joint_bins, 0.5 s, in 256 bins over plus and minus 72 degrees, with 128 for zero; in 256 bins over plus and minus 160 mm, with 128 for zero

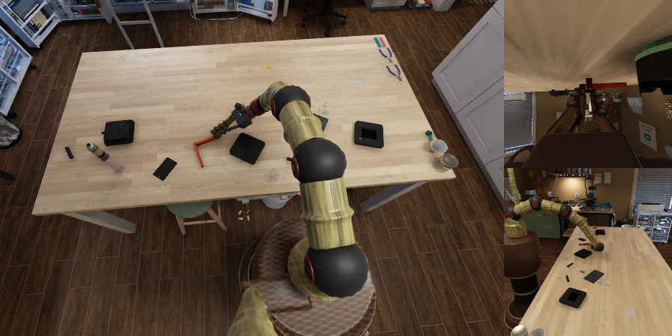R joints -5 68 27 49 67 80 36, 661 303 36, -29 88 -37, -95 -31 1, 8. Torso joints 255. Base. Camera 42 188 964, 41 -4 -91, -9 -100 0

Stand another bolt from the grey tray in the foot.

130 118 130 135 124 127 127 10 128 128 128 128
